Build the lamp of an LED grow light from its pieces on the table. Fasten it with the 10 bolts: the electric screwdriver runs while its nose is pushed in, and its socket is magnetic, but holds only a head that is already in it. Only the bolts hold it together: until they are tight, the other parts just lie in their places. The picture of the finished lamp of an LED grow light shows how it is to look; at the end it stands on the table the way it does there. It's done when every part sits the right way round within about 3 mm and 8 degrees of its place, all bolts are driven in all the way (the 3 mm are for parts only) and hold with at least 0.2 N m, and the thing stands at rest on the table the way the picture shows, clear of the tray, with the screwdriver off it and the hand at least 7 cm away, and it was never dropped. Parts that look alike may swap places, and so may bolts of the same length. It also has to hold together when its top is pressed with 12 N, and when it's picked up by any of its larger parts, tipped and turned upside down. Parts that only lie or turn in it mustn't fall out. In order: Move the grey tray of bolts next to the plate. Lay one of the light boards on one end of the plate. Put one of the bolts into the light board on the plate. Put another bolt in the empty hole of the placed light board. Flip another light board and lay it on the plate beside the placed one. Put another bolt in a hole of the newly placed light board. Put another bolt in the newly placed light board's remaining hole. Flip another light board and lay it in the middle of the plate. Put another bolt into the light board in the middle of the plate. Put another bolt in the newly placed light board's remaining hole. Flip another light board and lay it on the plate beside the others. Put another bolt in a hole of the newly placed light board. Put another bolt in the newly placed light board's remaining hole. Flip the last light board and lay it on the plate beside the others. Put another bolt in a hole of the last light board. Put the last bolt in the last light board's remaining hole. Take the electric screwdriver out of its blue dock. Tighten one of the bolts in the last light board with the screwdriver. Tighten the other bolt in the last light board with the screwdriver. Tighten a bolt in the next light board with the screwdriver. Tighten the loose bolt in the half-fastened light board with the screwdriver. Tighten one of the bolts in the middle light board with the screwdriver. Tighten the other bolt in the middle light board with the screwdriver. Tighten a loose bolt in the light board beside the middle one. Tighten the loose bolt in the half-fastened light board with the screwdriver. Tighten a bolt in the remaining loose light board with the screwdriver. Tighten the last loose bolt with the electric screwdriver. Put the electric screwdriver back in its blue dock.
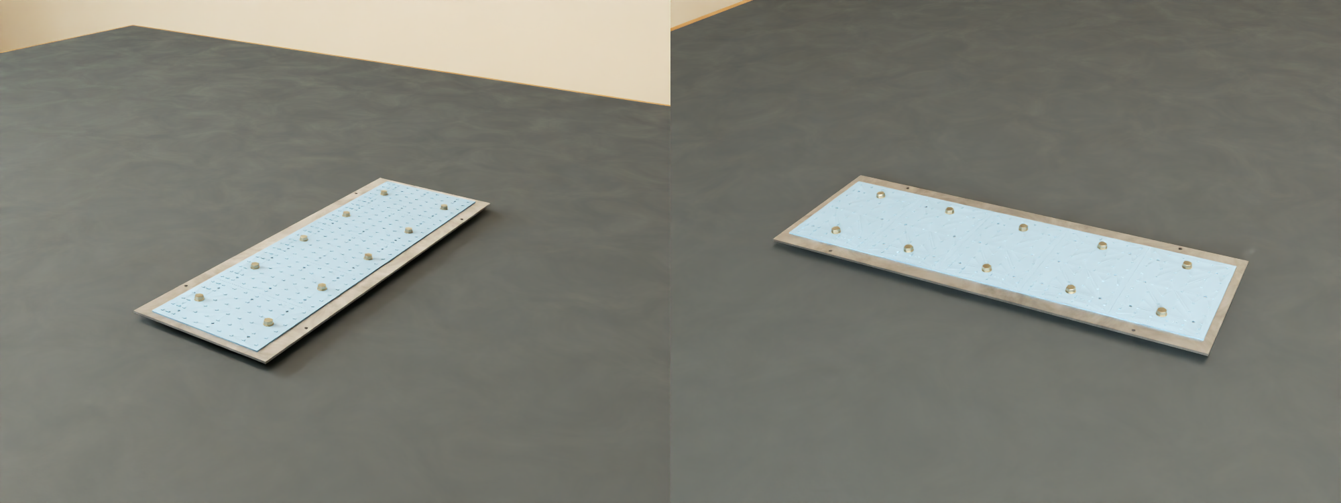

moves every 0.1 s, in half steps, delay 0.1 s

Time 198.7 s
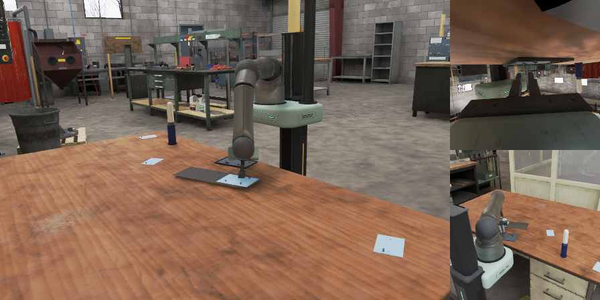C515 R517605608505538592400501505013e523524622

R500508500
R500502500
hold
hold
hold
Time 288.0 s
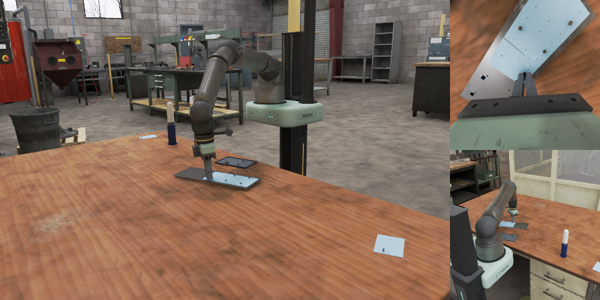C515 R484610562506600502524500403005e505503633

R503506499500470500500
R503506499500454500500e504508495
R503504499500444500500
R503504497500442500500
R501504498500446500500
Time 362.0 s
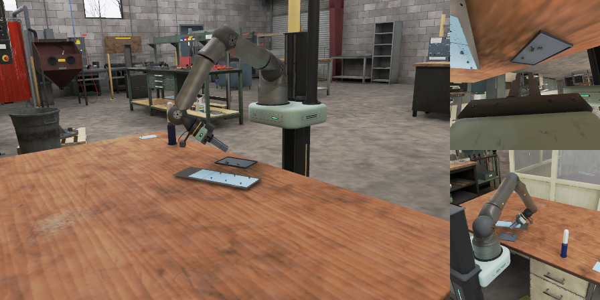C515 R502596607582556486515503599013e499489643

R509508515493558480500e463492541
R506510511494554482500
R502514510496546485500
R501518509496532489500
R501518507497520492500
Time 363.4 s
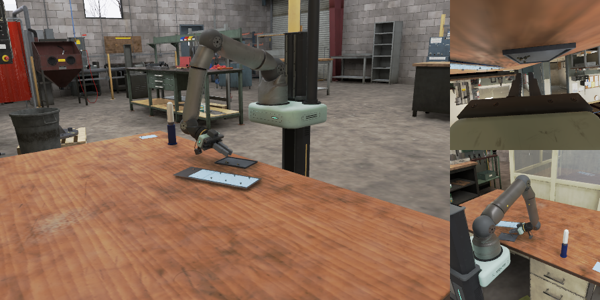C515 R503601610572540444561501579013e487491653

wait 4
R505502498
R512504492
R520508483
R530510476
R530512476
R523516482
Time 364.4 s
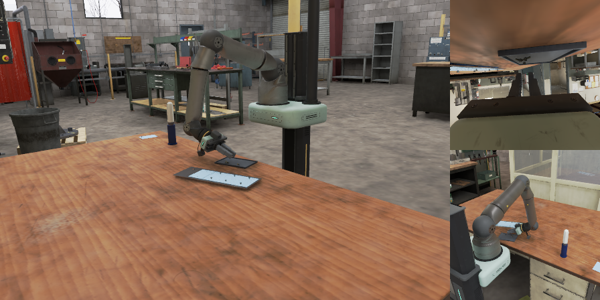C515 R509603606573540444561501579013e489493650

R515516491
R509512495
R503508497
hold
hold
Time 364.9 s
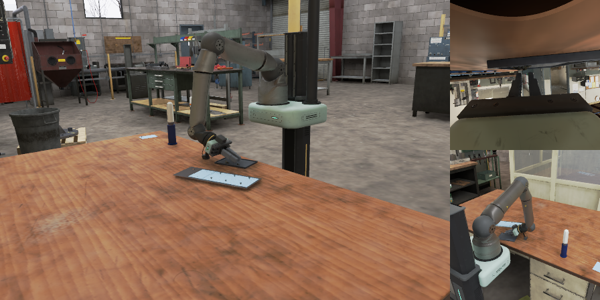C515 R512606604572540444561501579013e489495649

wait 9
R500502500
R500504500500498500500
R500508500502496501500
R498510499502496501500
R498508499500498500500
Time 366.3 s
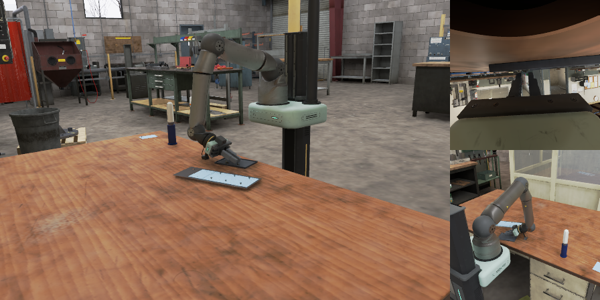C515 R512608604573540445559501581013e489497648

hold
hold
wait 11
R500502500
hold
hold
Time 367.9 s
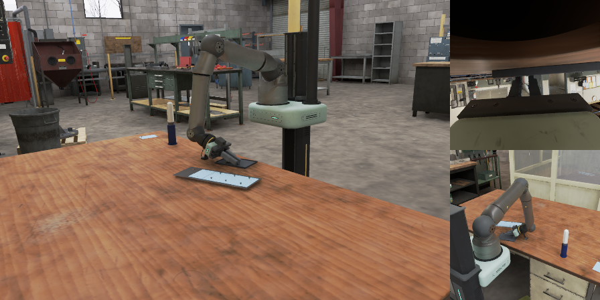C515 R511609604574540446559501581013e489497648

hold
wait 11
R500500500500500500497
hold
R500500500500500500497
hold
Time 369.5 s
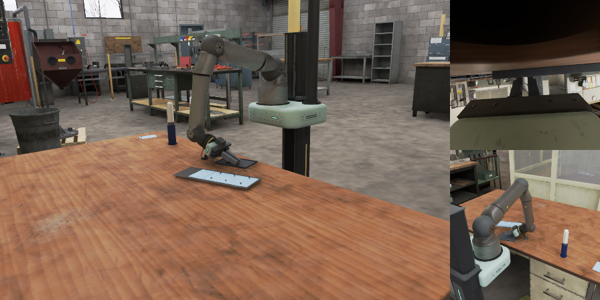C515 R511609604574540446559501581006e489497648

R500500500500500500497
hold
hold
R500500500500500500508
hold
hold
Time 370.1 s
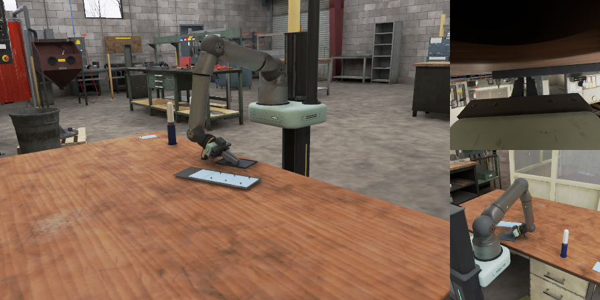C515 R511609604574540446559501581005e489497648

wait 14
R500500500500500500504
R502498501
R502492501
R500482500
R500472500500498500500e512474498
R498464499499494502500
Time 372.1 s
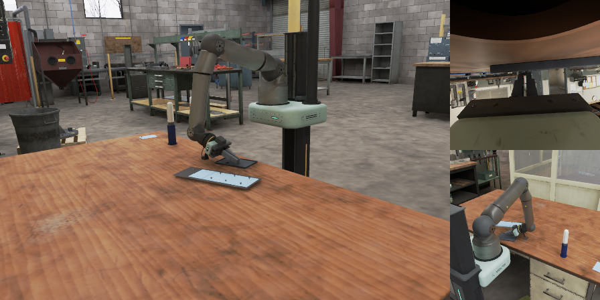C515 R511606604574540446559501581005e490494648

R497460497500488504500
R493466495501474507500
R491474492503460512500
R489486491504448517500
R487494494503442519500
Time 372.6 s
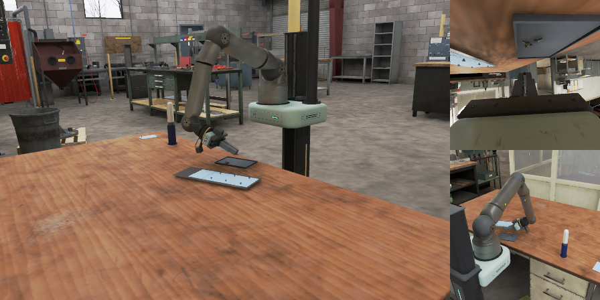C515 R510597603581547466537504593005e497488644

R483498495502438520500
R479498493504436521500e543522455
R478498491502436520500
R477498488500436520500
R475498487496438520500
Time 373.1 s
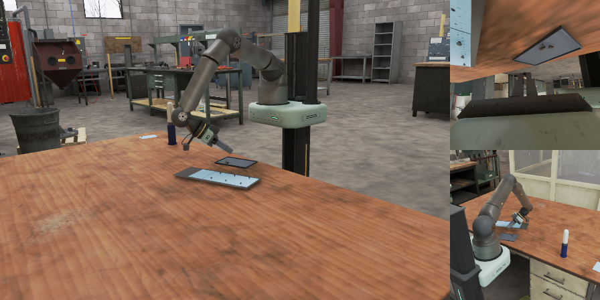C515 R504596601576563516476503597005e508495633

R475498487490438518500
R473498486487436516500
R470498485485436515500
R470500483485436515500
R471500481483438514500e543492481
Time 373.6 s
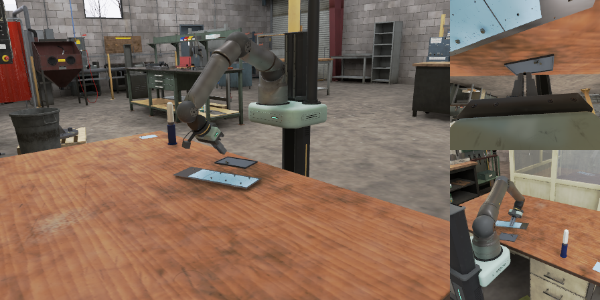C515 R496596598544577546424504565005e517496627

R472500479484438513500
R470500478483436510500
R470500478482436507500
R473500477480438502500
R475502476479438498500
